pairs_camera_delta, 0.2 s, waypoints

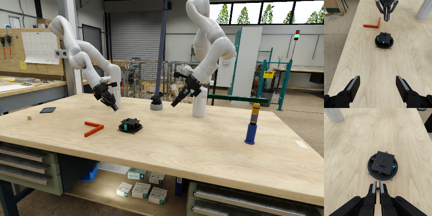R -271 -8 1002, 57 81 14, -16 28 -95, 6. L 67 -31 843, -62 69 38, 26 -27 93, 76. Camera 410, 3 -96 -29

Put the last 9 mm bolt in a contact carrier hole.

R: position x=+17 y=+2 z=-8 rotation rx=+0.0 ry=-6.8 rz=-6.8 grip=-6 | L: position x=+0 y=+0 z=+0
